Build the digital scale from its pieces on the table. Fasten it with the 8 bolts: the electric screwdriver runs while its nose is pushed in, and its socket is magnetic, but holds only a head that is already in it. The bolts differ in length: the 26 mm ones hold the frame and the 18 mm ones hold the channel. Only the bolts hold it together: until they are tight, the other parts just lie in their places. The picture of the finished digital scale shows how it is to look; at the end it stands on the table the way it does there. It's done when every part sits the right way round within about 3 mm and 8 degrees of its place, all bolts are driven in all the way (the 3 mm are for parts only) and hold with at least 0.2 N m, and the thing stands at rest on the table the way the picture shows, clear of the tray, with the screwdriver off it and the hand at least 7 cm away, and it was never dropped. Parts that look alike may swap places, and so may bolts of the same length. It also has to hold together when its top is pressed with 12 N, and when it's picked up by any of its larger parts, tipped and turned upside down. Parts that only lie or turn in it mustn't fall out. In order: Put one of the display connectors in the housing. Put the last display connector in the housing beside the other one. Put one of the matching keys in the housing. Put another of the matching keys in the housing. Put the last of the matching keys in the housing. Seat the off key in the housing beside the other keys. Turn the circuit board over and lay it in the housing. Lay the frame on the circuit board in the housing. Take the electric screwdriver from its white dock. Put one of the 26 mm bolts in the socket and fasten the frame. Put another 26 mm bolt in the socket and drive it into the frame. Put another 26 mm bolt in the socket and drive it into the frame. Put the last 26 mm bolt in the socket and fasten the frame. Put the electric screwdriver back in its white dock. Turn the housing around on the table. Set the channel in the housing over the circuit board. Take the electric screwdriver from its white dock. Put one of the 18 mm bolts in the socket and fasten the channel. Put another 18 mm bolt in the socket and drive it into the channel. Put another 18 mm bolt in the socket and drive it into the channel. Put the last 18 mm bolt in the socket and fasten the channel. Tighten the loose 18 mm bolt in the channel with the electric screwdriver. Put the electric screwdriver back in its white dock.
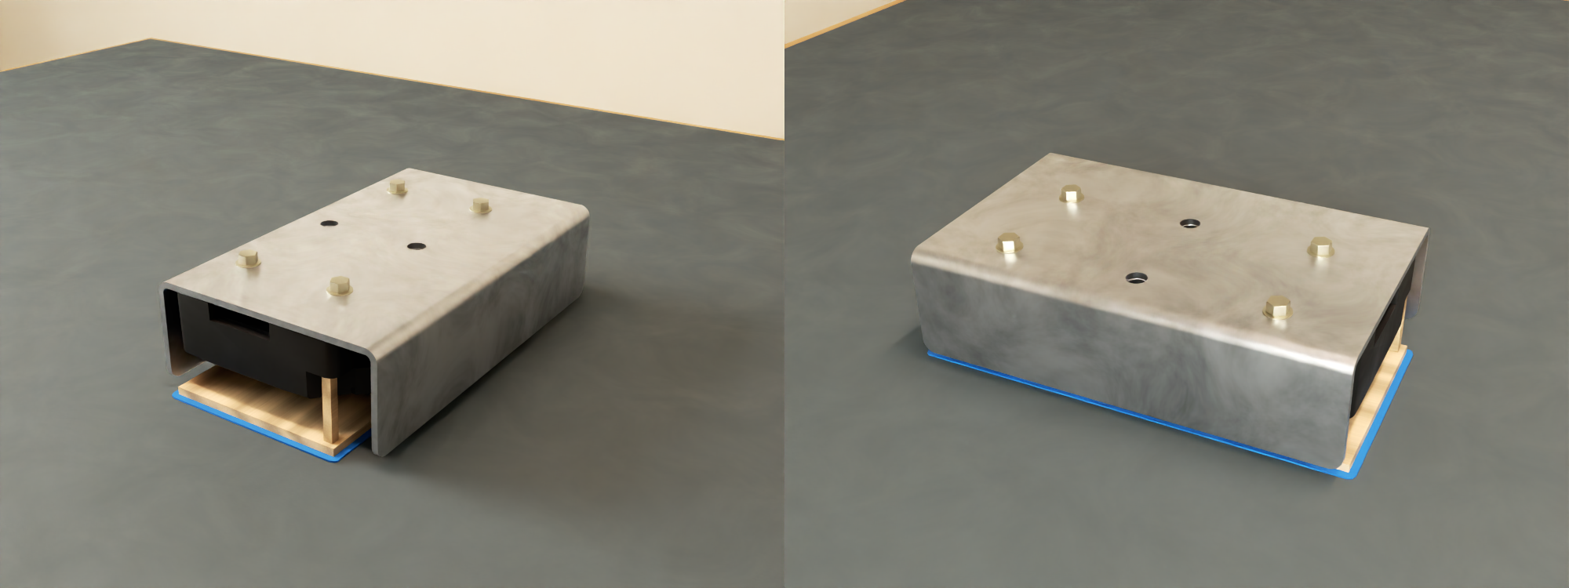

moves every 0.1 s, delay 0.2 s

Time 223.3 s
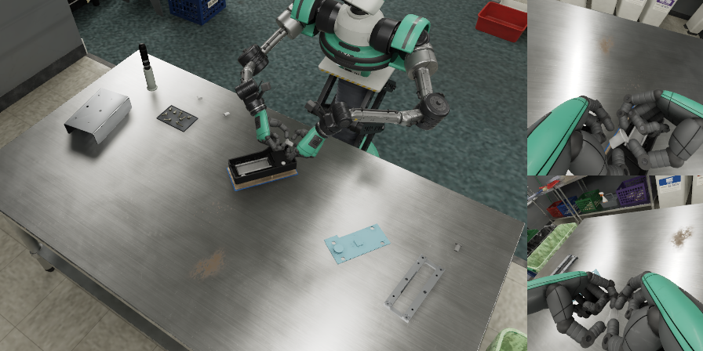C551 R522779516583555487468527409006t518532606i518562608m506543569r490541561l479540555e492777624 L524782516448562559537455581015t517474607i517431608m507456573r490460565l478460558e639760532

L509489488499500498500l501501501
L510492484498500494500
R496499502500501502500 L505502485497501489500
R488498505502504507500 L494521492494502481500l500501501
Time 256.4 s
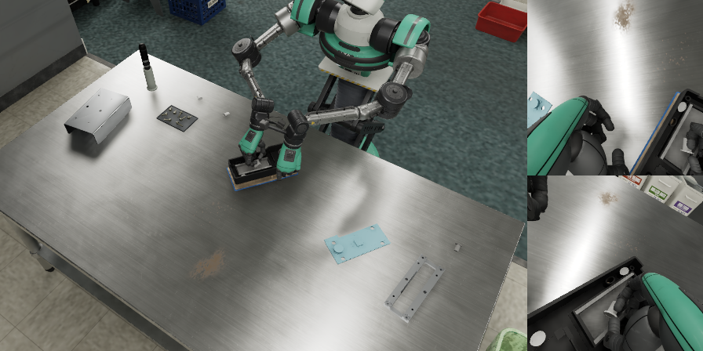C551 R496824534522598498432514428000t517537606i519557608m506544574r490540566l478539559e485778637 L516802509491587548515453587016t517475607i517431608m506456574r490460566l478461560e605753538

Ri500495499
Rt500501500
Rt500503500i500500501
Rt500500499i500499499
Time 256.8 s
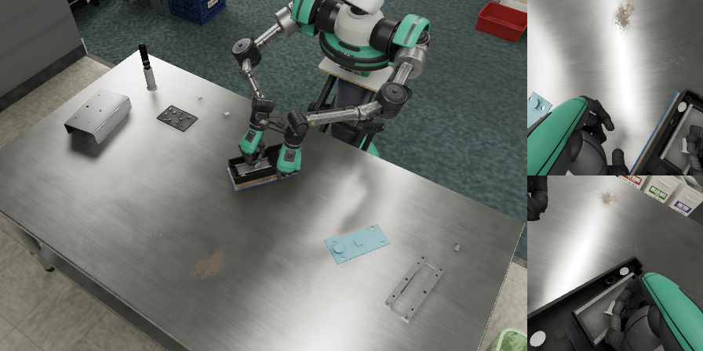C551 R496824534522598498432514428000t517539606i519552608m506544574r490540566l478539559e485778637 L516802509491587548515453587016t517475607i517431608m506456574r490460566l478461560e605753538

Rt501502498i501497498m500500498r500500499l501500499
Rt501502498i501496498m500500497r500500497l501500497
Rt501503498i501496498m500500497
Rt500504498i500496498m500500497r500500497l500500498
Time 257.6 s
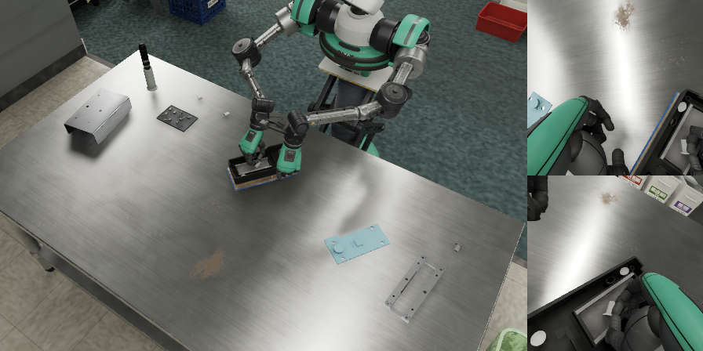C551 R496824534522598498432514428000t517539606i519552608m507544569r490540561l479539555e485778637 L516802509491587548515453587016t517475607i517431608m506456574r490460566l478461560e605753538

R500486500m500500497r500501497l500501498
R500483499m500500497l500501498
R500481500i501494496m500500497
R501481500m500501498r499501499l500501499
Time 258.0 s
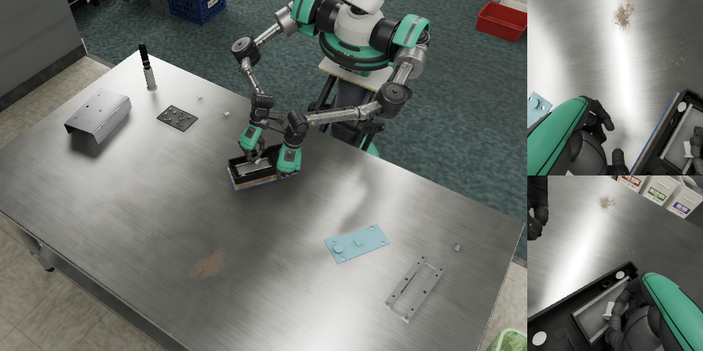C551 R496818534522598498431513428000t518539606i519552608m507544565r490541558l479541552e484776636 L516802509491587548515453587016t516475607i517431608m506456574r490460566l478461560e605753538

R500483500
R500489500r499501499
Rr500501499
hold
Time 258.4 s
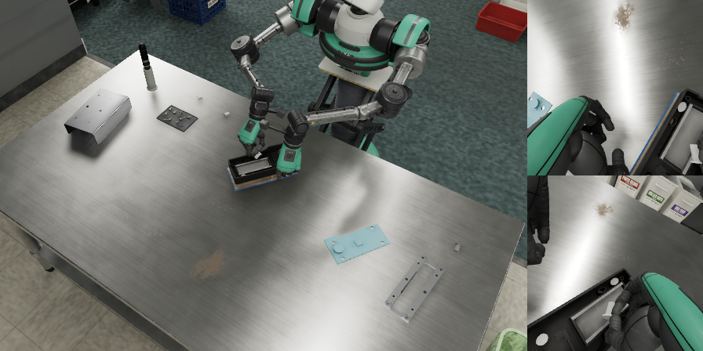C551 R496811534521598498431513428000t517539606i519552608m507545563r490542557l478542551e484774635 L516802509491587548515453587016t517475607i517431608m506456574r490460566l478461560e605753538

Rr500501499
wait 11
Rt501506498
hold
hold
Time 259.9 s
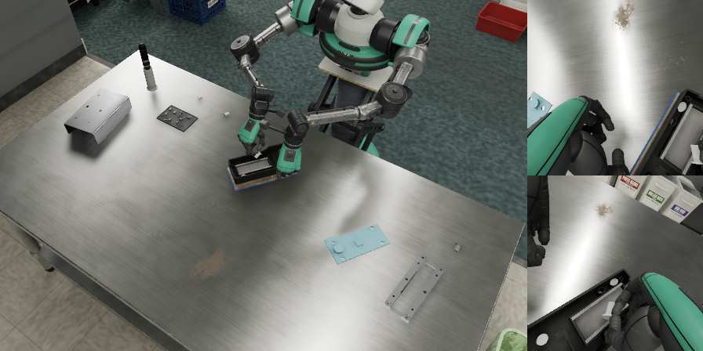C551 R496811534522598498432514428000t517539606i519552608m507545563r490543556l478542551e484774635 L516802509491587548515453587016t517475607i517431608m506456574r490460566l478461560e605753538

hold
R502499504500499500500
R506497513500497501500
R509496524500495501500
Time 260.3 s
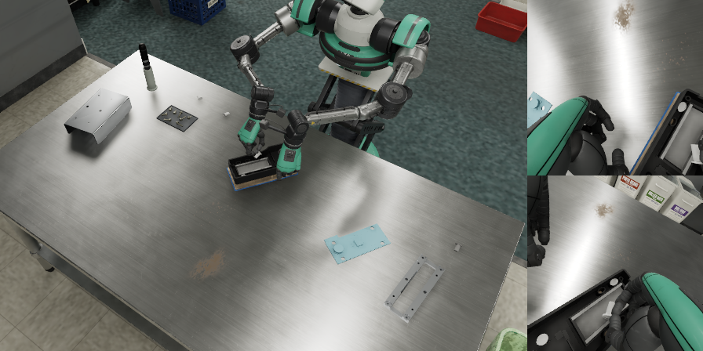C551 R496811534522598498432514428000t517539606i519552608m507545563r490543556l478542551e483774636 L516802509491587548515453587016t517475607i517431608m506456574r490460566l478461560e605753538

R512494534500493501500
R512493542500491501500e487494536
R509496545501489502500
R500502544502487502500
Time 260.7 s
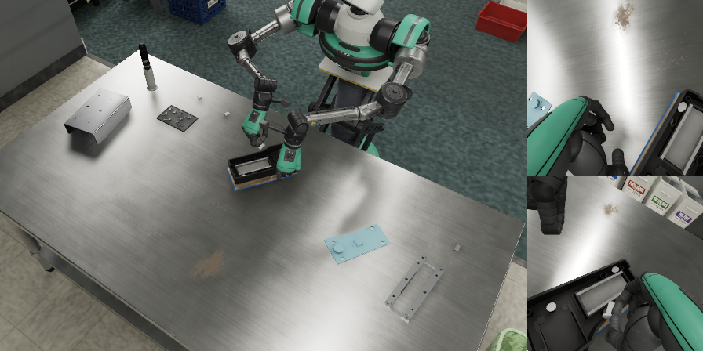C551 R501809548519598500439512422000t517539606i519552608m507545563r490543556l478542551e479774648 L516802509491587548515453587016t517475607i517431608m506456574r490460566l478461560e605753538

R486509540502485501500i502494495
R474515532502485501500
R466519520502487501500
R466519510502490500500t500505497i499494496
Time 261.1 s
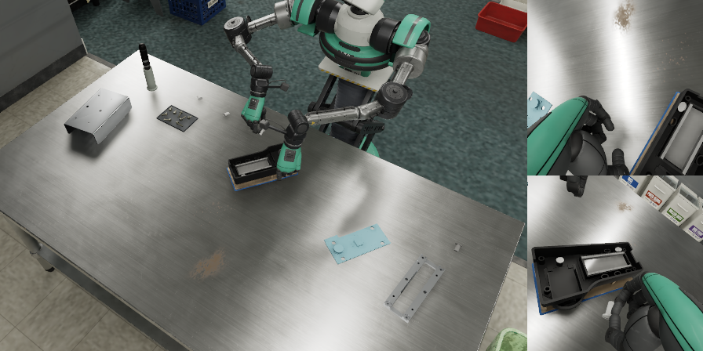C551 R495813565516599505456512411000t518540606i521551608m507545563r490543556l478542551e475770667 L516802509491587548515453587016t517475607i517431608m506456574r490460566l478461560e605753538

R472514505502493500500
R481508503501495500500
R491504502
R498501501
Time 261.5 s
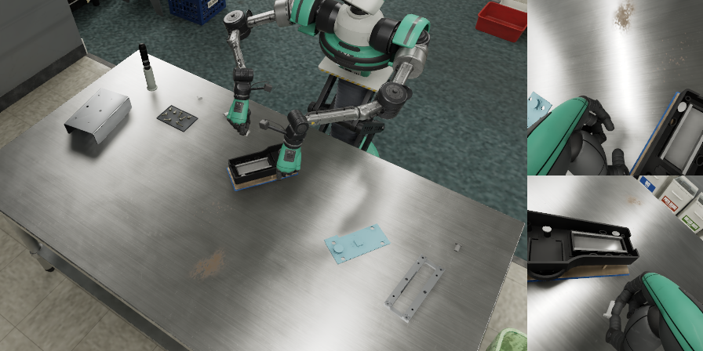C551 R483819568515598510468514406000t517539607i519552608m507545563r490543556l478542551e475768672 L516802509491587548515453587016t517475607i517431608m506456574r490460566l478461560e605753538

Rt502506497
hold
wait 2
R501506500
R501514499
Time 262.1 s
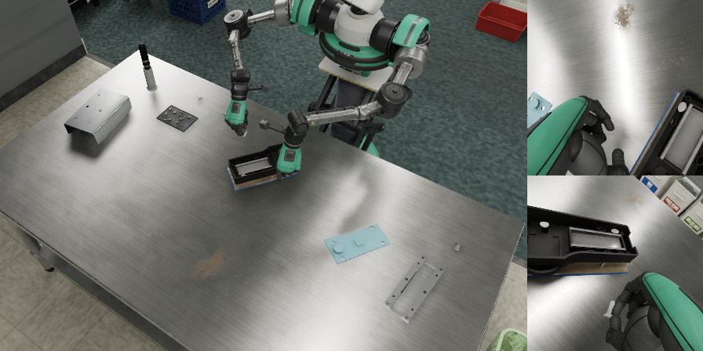C551 R483819569515598510468514406000t517539607i519552608m507545563r490543556l478542551e475768672 L516802509491587548515453587016t517475607i517431608m506456574r490460566l478461560e605753538

R501518499
R500519500
R500519500
R500516500
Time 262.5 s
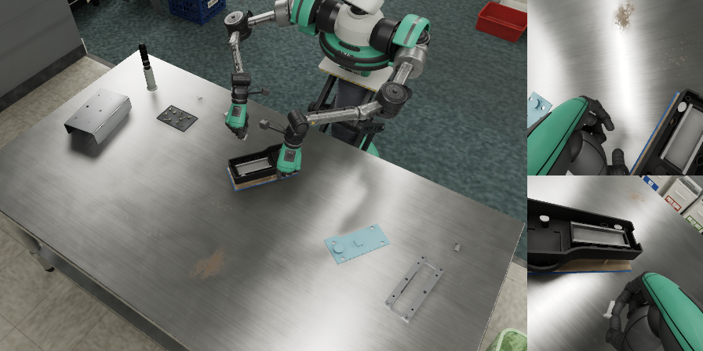C551 R483825568515598510468514406000t517539607i519552608m507545563r490543556l478542551e476771671 L516802509491587548515453587016t517475607i517431608m506456574r490460566l478461560e605753538

R500510500
R500504500
hold
hold
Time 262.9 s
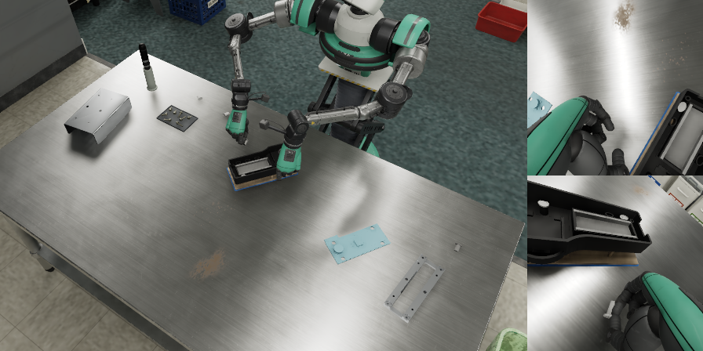C551 R483831568515598510468514406000t517539607i519552608m507545563r490543556l478542551e476773671 L516802509491587548515453587016t517475607i517431608m506456574r490460566l478461560e605753538

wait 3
R500501500
R500503500
R500503501
R500503501t502506497
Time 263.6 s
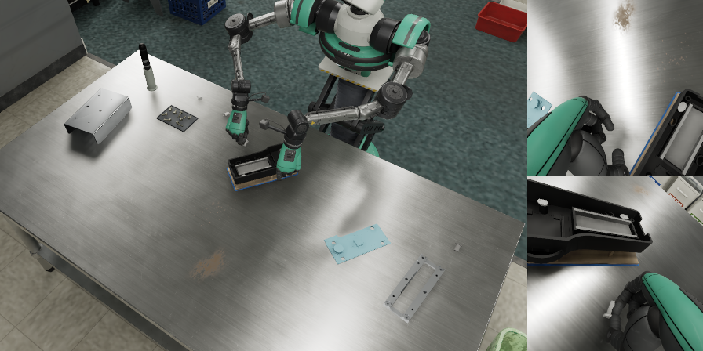C551 R483832568514598510468514406000t517539607i519552608m507545563r490543556l478542551e477773671 L516802509491587548515453587016t517475607i517431608m506456574r490460566l478461560e605753538

R500503500e499497500
R500503500
R500501500
R500503500
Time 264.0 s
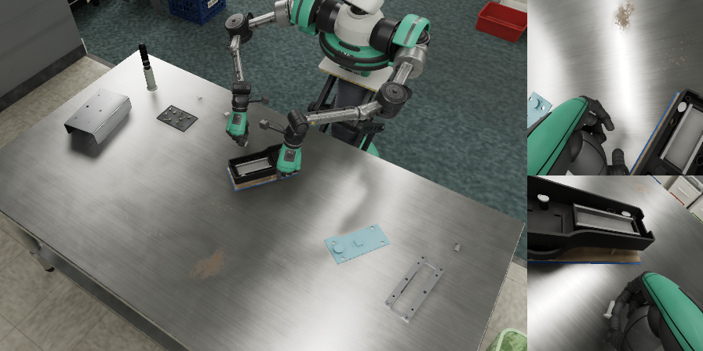C551 R483833568514598510468514406000t517539607i519552608m507545563r490543556l478542551e476772671 L516802509491587548515453587016t517475607i517431608m506456574r490460566l478461560e605753538

R500503500
R500503500
R500499500i501495497
R501499500
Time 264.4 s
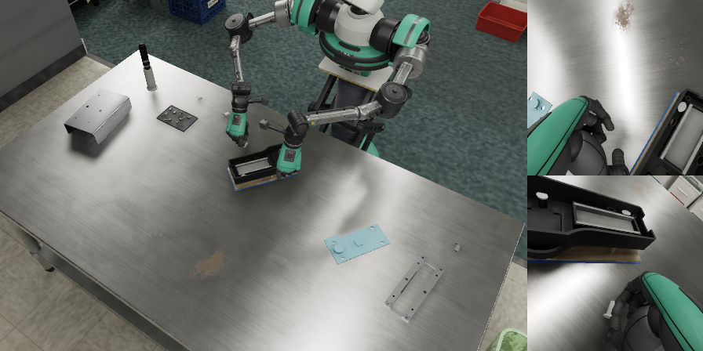C551 R482834568514598510468514406000t517539606i519552608m507545563r490543556l478542551e476773671 L516802509491587548515453587016t517475607i517431608m506456574r490460566l478461560e605753538

hold
hold
hold
hold
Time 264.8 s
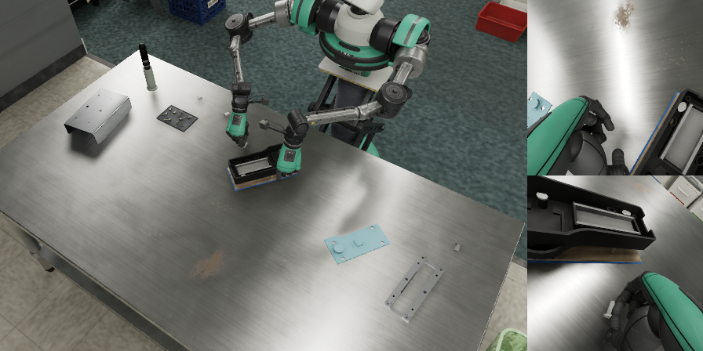C551 R483834568515598510468514406000t517539607i519552608m507545563r490543556l478542551e476773671 L516802509491587548515453587016t517475607i517431608m506456574r490460566l478461560e605753538

hold
Rt502505497
Rt501502499i500498499
Rt500499500i500501500
hold
Rt500498500i500502500
Rt500496500i499506500m500500502r500499502l500499501
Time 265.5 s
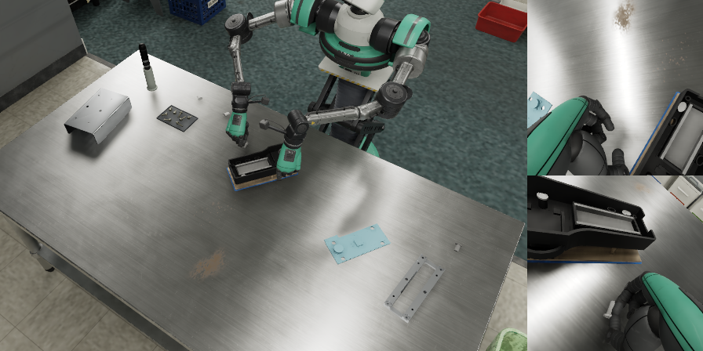C551 R483834568515598510468514406000t517538607i519552608m507545563r490543556l478542551e476773671 L516802509491587548515453587016t517475607i517431608m506456574r490460566l478461560e605753538

Rt500495500i499508500m500499506r500498504l501498503
Rr500499503l501497504
Rm500500506r500499506l501499505
Rm500500505
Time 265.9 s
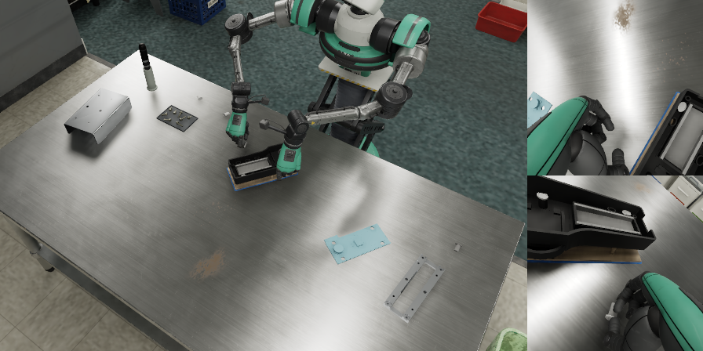C551 R483834568515598510468514406003t517534606i518560608m507544568r490541559l479540554e476773671 L516802509491587548515453587016t516475607i517431608m506456574r490460566l478461560e605753538

Rm500500502r500499504l500500503
Rm499500502r500500502
Rm499500502r500500502l500500502
R500496501m500500502
R500490501l500500501
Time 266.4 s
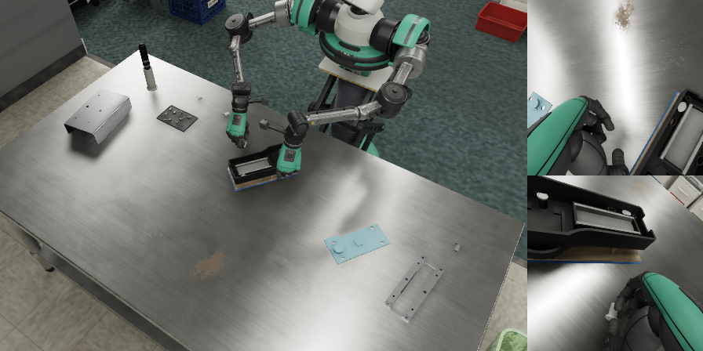C551 R483834568515598510468514406004t517533607i518561608m506544572r490540565l479539558e476773671 L516802509491587548515453587016t517475607i517431608m506456574r490460566l478461560e605753538

R500482500m500500501
R500475500
R501473500
R501476501
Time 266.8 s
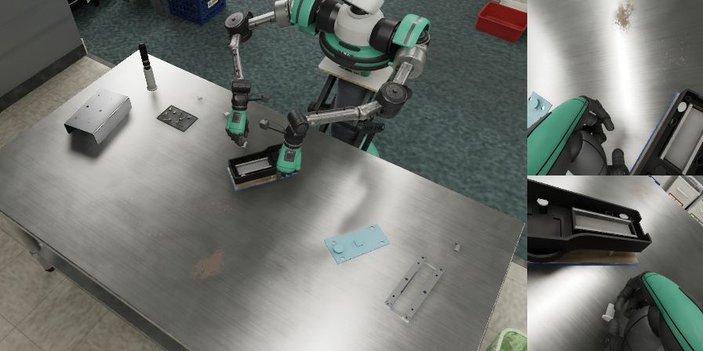C551 R483829568514598510468514406005t517533607i518561608m506544574r490540566l479539560e476770671 L516802509491587548515453587016t517475607i517431608m506456574r490460566l478461560e605753538

R501485501
hold
hold
hold
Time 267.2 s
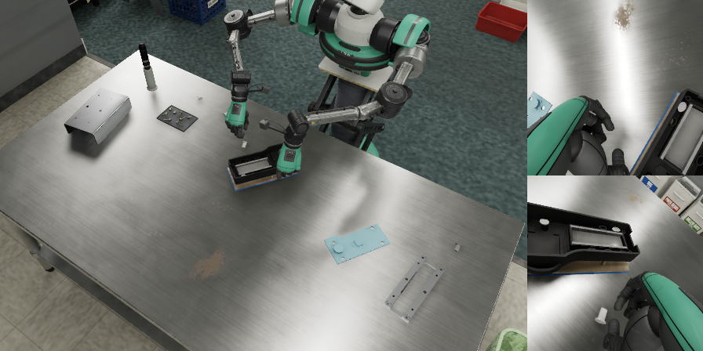C551 R483820569514598510468514406004t517533607i518561608m506544574r490540566l479539560e475768672 L516802509491587548515453587016t517475607i517431608m506456574r490460566l478461560e605753538

hold
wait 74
R501496502499497501500 Lt500502500i500499500
R504488506499490501500
R507479511498483500500
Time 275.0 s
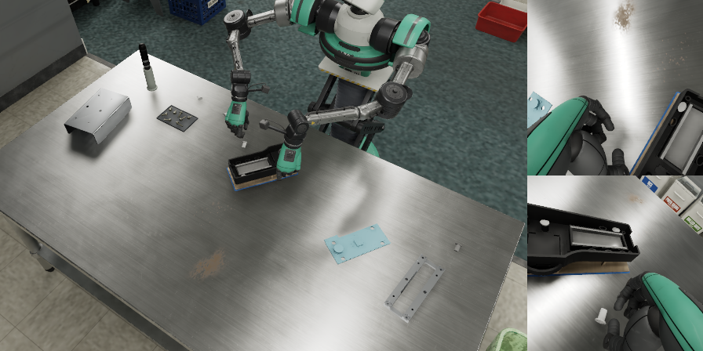C551 R483820569514598510468514406004t517533607i518561608m506544574r490540566l479539560e475768672 L516802509491587548515453587016t517475607i517431608m506456574r490460566l478461560e605753538

R509471515497477500500
R509468516497474501500
R508470515497472501500
R506476512497471500500
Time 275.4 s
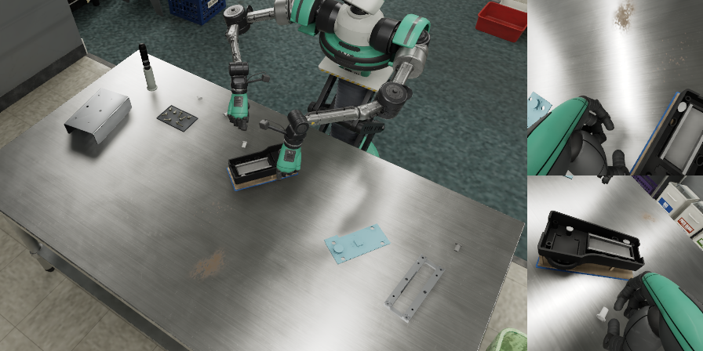C551 R486811574510599509495510401004t517533607i518561608m506544574r490540566l479539560e474763678 L516802509491587548515453587018t517476607i517430608m506456574r490460566l478461560e605753538

R504483507497471500500
R502490503497472500500
R500496499497472500500
R498503495497472500500t500495501i499505500
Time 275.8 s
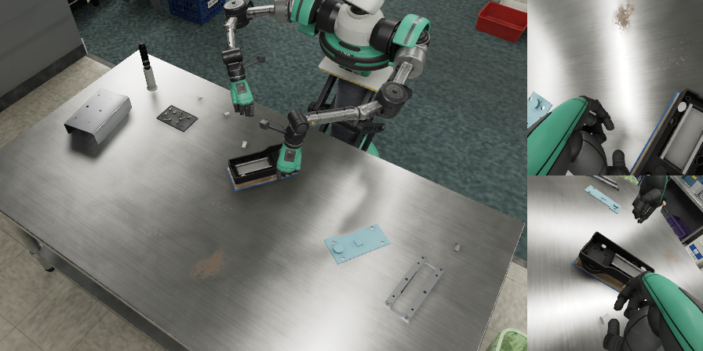C551 R488801578505600508537505407004t517533607i518561608m506544574r490540566l479539560e474761678 L516802509491587548515453587018t517476607i517430608m506456574r490460566l478461560e605753538

R496510491497472501500t500493500i499507500e499510475
R494517488496472501500
R492523484496472501500t500498499
R491528481497472501500
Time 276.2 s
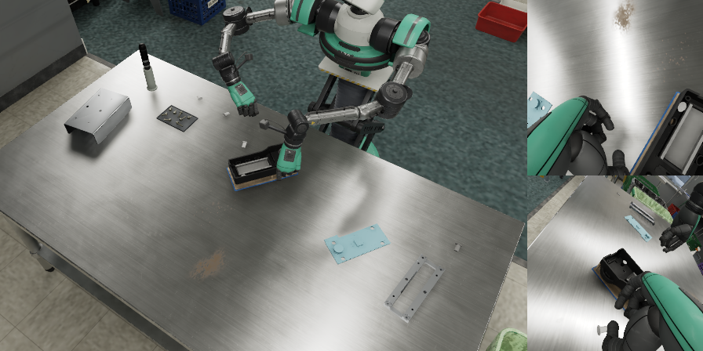C551 R486804575501600504572502431013t517527607i517566608m506544574r490540566l479539560e474766668 L516802509491587548515453587018t517476607i517430608m506456574r490460566l478461560e605753538

R490532478497472501500
R492532481497477501500
R496529490498487501500
R498521497499495501500
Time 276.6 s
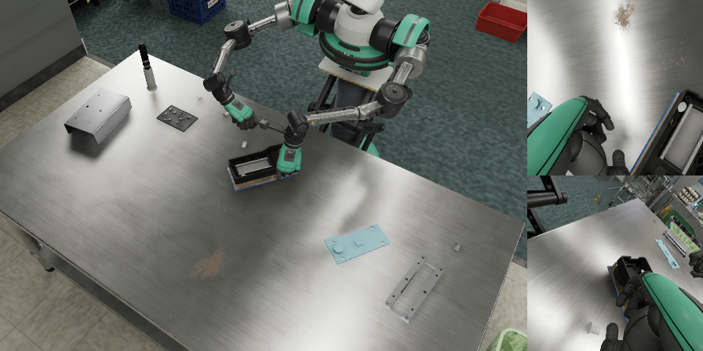C551 R482817566501600499594499466014t517527606i517568608m506544574r490540566l479539560e478772650 L516802509491587548515454587018t517476607i517430608m506456574r490460566l478461560e605753538

R499509500
hold
R500500500500500501500
hold
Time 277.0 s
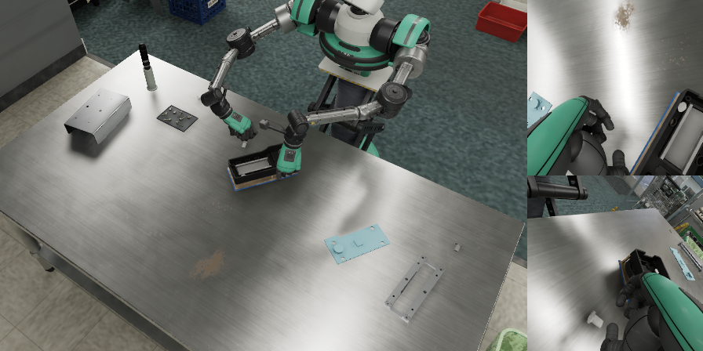C551 R482824564500600498597499474014t517527606i517568608m506544574r490540566l479539560e479774648 L516802509491587548515453587018t517476607i517430608m506456574r490460566l478461560e605753538

hold
hold
hold
hold
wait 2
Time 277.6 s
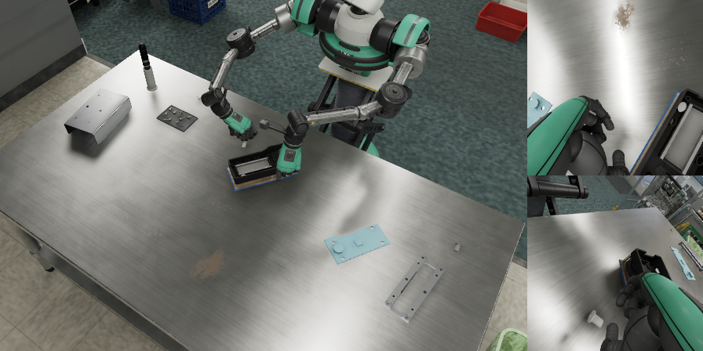C551 R482824564499600498597500474014t517527606i517568608m506544574r490540566l479539560e479774648 L516802509491587548515453587018t517476607i517430608m506456574r490460566l478461560e605753538

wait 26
R500501501
R500507500500499500500
R500514500
R500519500500499500500
R499521500500499500500
R500520500e502503496
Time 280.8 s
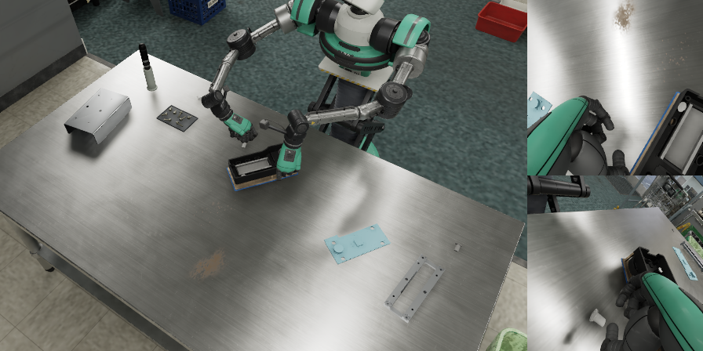C551 R481829564500600498597500475014t517527606i517568608m506544574r490540566l479539560e480776647 L516802509491587548515453587018t517476607i517430608m506456574r490460566l478461560e605753538

R500516500
R500508501
hold
hold
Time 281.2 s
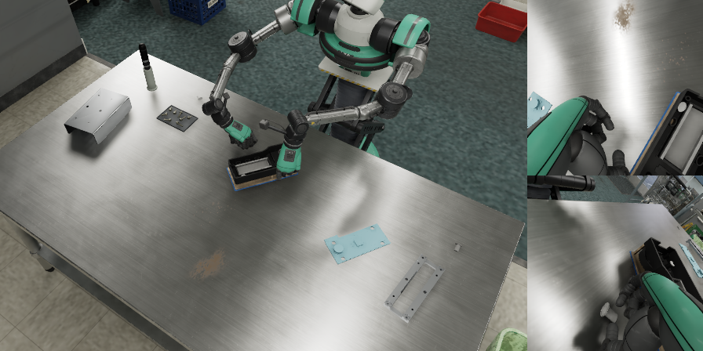C551 R481837564500600498597500476014t517527606i517568608m506544574r490540566l479539560e481777646 L516802509491587548515453587018t517476607i517430608m506456574r490460566l478461560e605753538

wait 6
R500500500
R500502499
R501503499
hold
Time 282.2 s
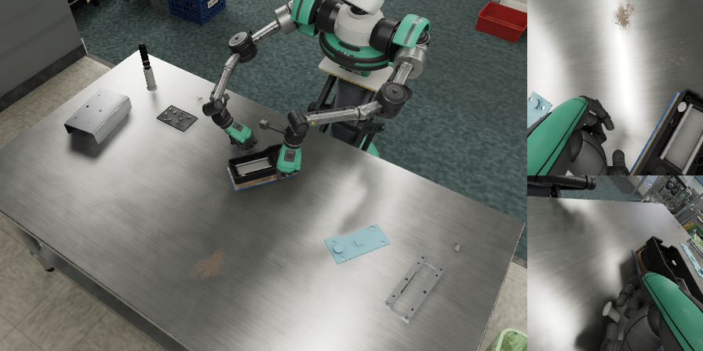C551 R481837564500600498597500476014t517527606i517568608m506544574r490540566l479539560e481778646 L516802509491587548515453587018t517476607i517430608m506456574r490460566l478461560e605753538

R501502500
R501502500
R500500500
hold
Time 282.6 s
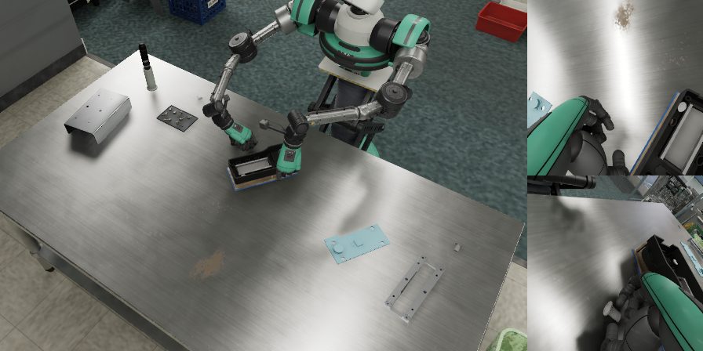C551 R482838564500600498597500476014t517527606i517567607m506544574r490540566l479539560e481778645 L516802509491587548515453587018t517476607i517430608m506456574r490460566l478461560e605753538

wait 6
Rt500504500i500497500
Rt500505500i500495500
hold
Rt500500499i500499499m500500499l500500499
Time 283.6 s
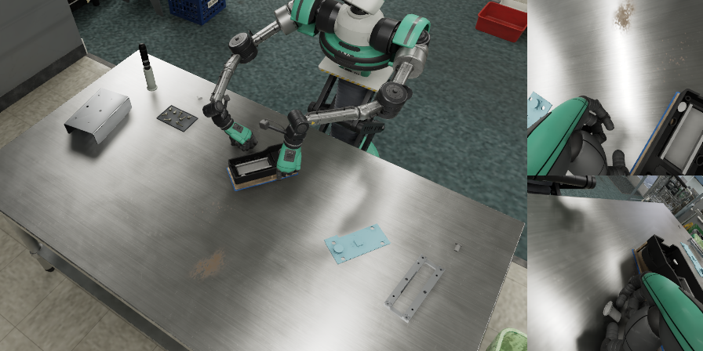C551 R482838564500600498597500476010t517530606i517565607m506544574r490540566l479539560e481778645 L516802509491587548515453587018t517476607i517430608m506456574r490460566l478461560e605753538

Rt500501499i500499499m500500497r500500497l500500497
Ri500498499m500500497l501500497
Rm500500497r500500497
Rt501502500i500498500m500500497r500500497l501501498
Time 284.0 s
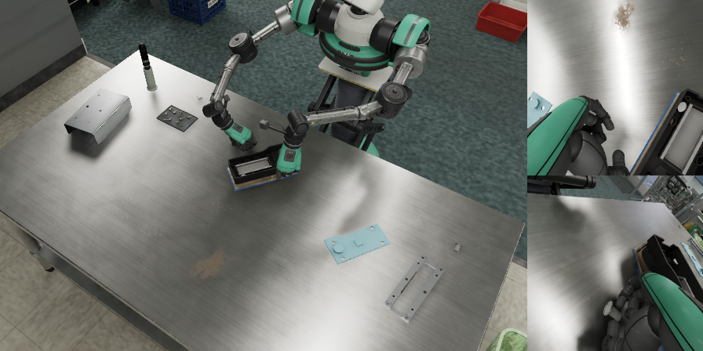C551 R481838564500600498597500476007t517532605i518563607m506544572r490540563l479539557e481778645 L516802509491587548515453587018t517476607i517430608m506456574r490460566l478461560e605753538

R500500500m500500497
Ri500499500m500500497r500501498l500501498
Rt500502500i500498500r500501498
hold
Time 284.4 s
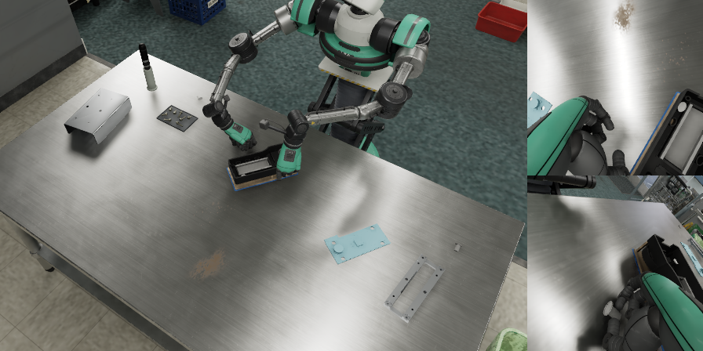C551 R481838564500600498597500476004t518533605i518561606m506544568r490541561l479540555e481778645 L516802509491587548515453587018t517476607i517430608m506456574r490460566l478461560e605753538

R501500500m500500499l500500499
R501501500t500502500i500498500
hold
Rt500502499
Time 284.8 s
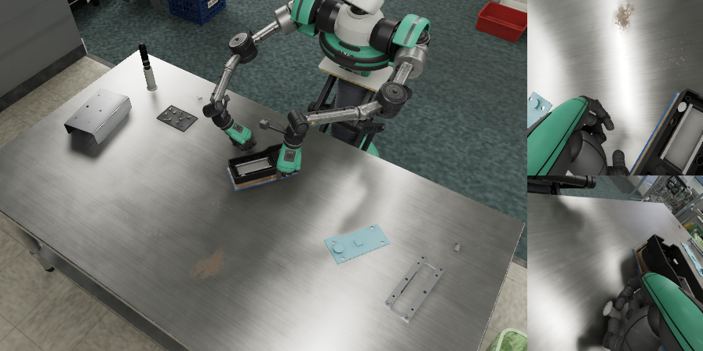C551 R482838564500600498597500476003t518534606i518560607m506544566r490541559l479540554e482778645 L516802509491587548515453587018t517476607i517430608m506456574r490460566l478461560e605753538

hold
Ri500498500
hold
hold
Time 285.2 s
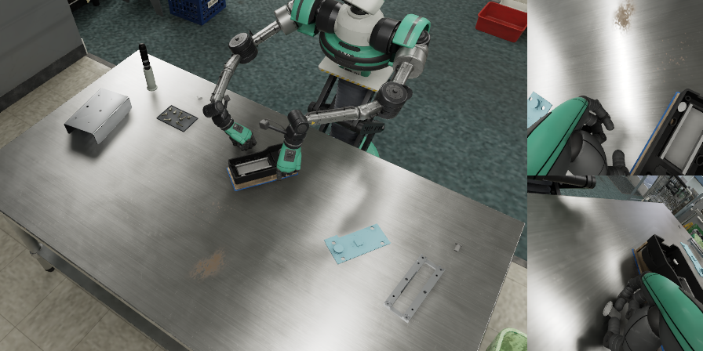C551 R482838564500600498597500476002t518534605i518559607m506544566r490541559l479540553e482778645 L516802509491587548515453587018t517476607i517430608m506456574r490460566l478461560e605753538

Rt500503499
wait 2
Re517527497
hold
Ri501497499
hold
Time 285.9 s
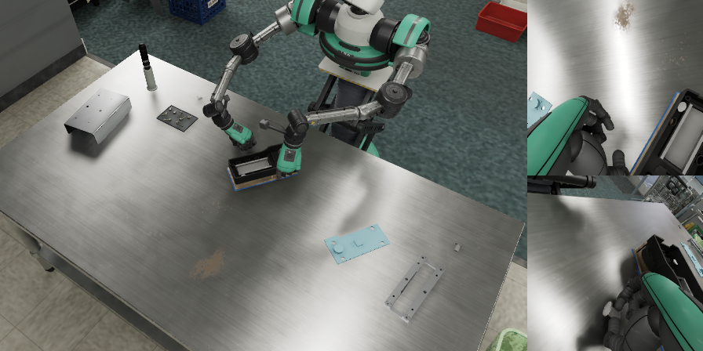C551 R482838564500600498597499476002t517535605i518559607m506544566r490541559l479540553e486784644 L516802509491587548515453587018t517476607i517430608m506456574r490460566l478461560e605753538

hold
hold
hold
Rt501502500
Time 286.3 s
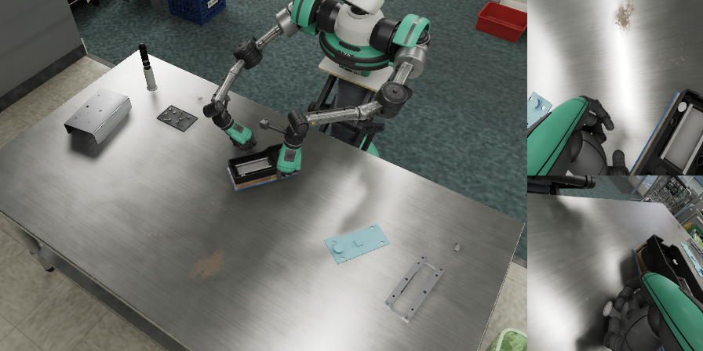C551 R482838564500600498597500476002t517535605i519559607m506544566r490541559l479540553e486785644 L516802509491587548515453587018t517476607i517430608m506456574r490460566l478461560e605753538

hold
hold
hold
hold
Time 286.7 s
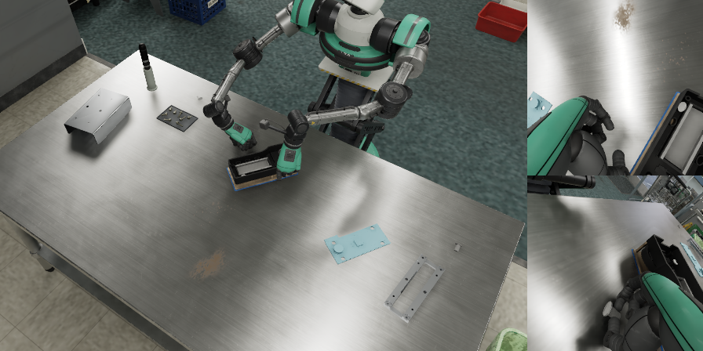C551 R482838564500600498597500476002t518535606i519559607m506544566r490541559l479540553e486785644 L516802509491587548515453587018t517476607i517430608m506456574r490460566l478461560e605753538

hold
hold
hold
hold
Rt501503499
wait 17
R499495502 L501497500
R499486502 L503494499500501501500
R500478499500501499500 L505489498500503502500
R502475497501504498500i500497498 L506486498500504503500
